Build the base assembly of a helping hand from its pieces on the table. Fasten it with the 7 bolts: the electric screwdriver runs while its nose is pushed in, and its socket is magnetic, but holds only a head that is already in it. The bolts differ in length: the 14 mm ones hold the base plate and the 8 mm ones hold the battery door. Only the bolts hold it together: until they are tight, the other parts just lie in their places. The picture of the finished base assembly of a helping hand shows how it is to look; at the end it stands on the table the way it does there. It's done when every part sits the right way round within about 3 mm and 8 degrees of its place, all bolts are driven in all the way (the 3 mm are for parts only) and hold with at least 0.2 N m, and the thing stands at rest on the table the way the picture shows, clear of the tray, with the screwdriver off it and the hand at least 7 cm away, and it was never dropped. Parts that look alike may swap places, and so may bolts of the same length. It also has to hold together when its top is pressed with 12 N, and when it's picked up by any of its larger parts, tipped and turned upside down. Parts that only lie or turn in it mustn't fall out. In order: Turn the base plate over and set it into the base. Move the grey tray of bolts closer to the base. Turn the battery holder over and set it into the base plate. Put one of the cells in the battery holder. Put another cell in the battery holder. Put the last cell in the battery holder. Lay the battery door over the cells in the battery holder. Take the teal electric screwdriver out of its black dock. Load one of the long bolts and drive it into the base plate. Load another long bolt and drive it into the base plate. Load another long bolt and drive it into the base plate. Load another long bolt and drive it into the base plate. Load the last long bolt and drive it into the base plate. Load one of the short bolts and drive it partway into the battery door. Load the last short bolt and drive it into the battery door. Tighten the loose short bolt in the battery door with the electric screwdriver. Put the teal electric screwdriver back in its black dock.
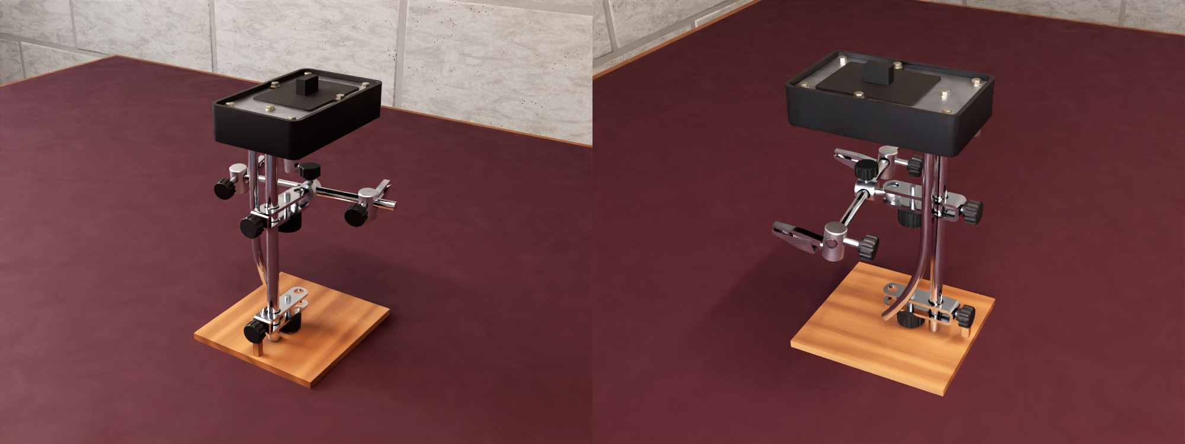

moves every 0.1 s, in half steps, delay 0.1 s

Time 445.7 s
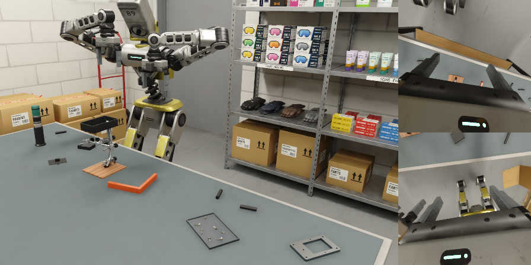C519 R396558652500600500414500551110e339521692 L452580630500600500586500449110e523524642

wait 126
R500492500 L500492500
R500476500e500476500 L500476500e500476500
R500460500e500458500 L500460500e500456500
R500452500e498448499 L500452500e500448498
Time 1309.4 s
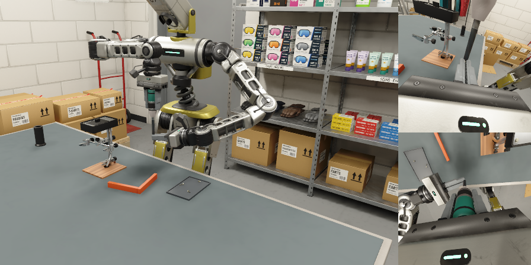C519 R457585565499600499412500547034e398535607 L457614565409515540540500592002e566586578

L497496503506500517500
L497496503507500518500
L497496500506498514500
hold
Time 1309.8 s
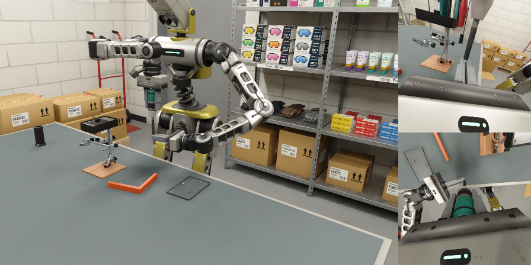C519 R457585566499600500412499547034e399535607 L456614566409503541541500591002e564590581

R500502500
R500496500
R500494500
R501492501
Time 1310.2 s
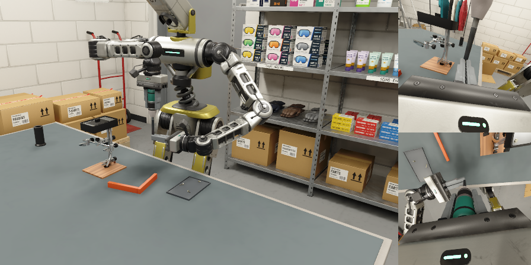C519 R457585565499600500412500548034e399534607 L456614566408500540540500592001e563591582

R501492501
hold
hold
hold
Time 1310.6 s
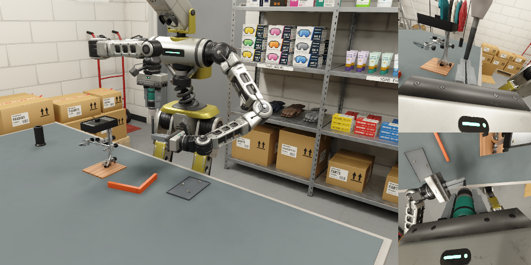C519 R457584565499600499412499548034e399534607 L456613566408499540540500592001e563591582

hold
hold
hold
hold
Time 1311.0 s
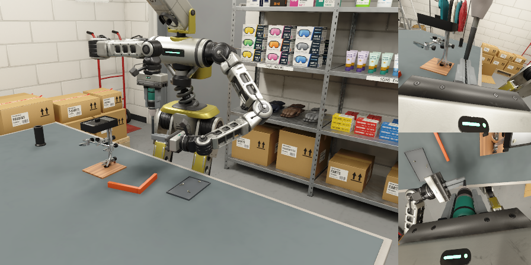C519 R457584565499600499412499548034e399534607 L456613566408499540540500592002e563591582

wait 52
L501504501500500497514
L501504501500500497508
L500502500
hold
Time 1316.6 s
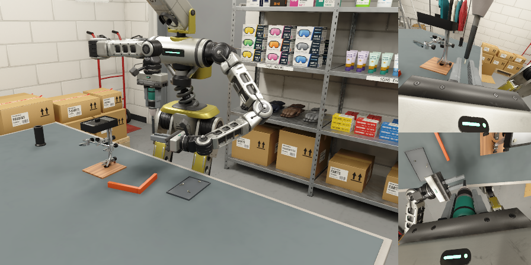C519 R457584566499600499412500547034e399534607 L456614566408500540540500592016e564591582

hold
L500500500500500500504
hold
hold
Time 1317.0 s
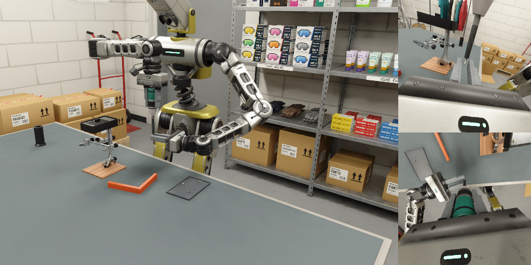C519 R457584565499600500412500548034e399534607 L456614566408500540540500592010e563591582

hold
L504500498
L508500497
R500492500 L518502493497502500500
R500484500 L525502488496502499503
